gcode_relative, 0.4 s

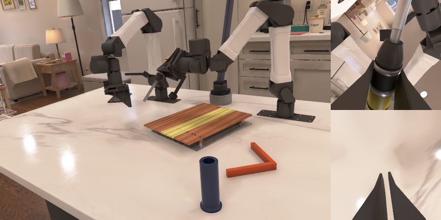R 329 -252 64, 15 19 -97, 64 73 24, 8. L 260 -119 193, -18 -98 -1, 64 -13 76, 32. Camera 1110 585 411, -73 -60 -32, -61 79 -10

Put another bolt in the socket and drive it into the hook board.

T1 G91 G1 X-36.8 Y-86.5 Z-10.0 A-2.6 B2.0 C-19.4 S8.2
T2 G91 G1 X-68.9 Y-43.6 Z-21.6 A-1.3 B-13.2 C-9.5 S26.5
